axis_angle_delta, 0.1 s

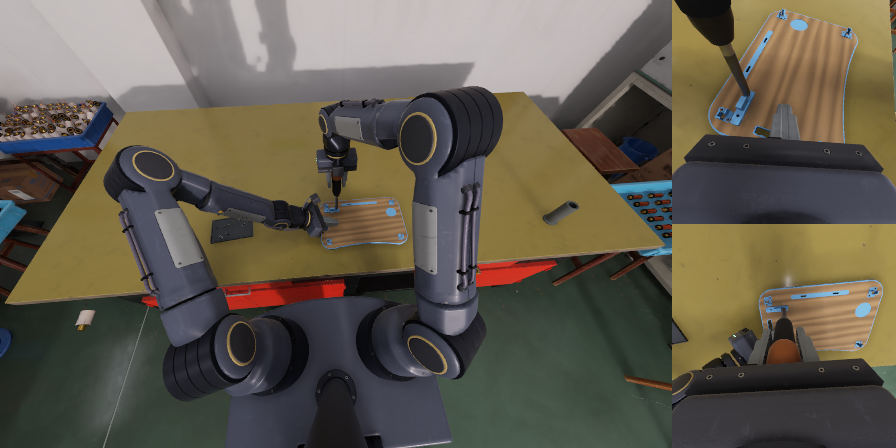R 519 -50 168, 0 0 -100, 0 -100 0, 34. L 457 -37 26, 20 -75 -64, -96 -26 0, 0. Base. Camera 40 -5 719, 51 -5 -86, -9 -100 0

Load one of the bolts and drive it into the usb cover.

right position: 0.0 0.0 -0.1; rotation: -0.77 -0.62 -0.13 0.1; gripper: 2.4
left position: 0.0 0.1 -0.3; rotation: 0.89 0.46 0.00 0.5
base: 0.0 0.0 0.0
